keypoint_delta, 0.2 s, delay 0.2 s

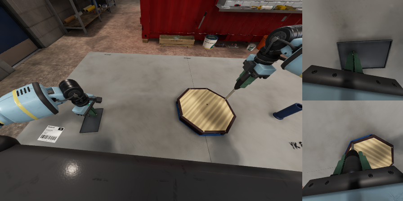R 461 360 375, 1 100 0, -9 0 -100, 36. L -337 527 287, 0 100 -1, -20 -1 -98, 2. Base. Head 5 54. Camera 543, 0 81 59, 100 0 0

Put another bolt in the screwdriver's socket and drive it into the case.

R500505498496501466502501538 L500500501501500504499500496 B500500500
